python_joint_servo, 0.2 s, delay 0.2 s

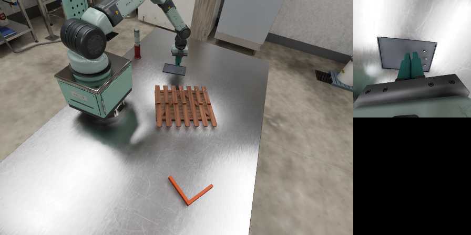R joints -79 66 -19 80 31 38 106, 210 499 43, -2 3 -100, 86 51 0, 6. Camera 527 -560 773, -16 64 -75, 92 37 12
arm.servo_j([-1.384, 1.148, -0.330, 1.399, 0.542, 0.667, 1.843])
arm.gripper.move(0.006)

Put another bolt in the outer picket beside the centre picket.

arm.servo_j([-1.214, 1.036, -0.142, 1.563, 0.519, 0.558, 1.460])
arm.gripper.move(0.000)
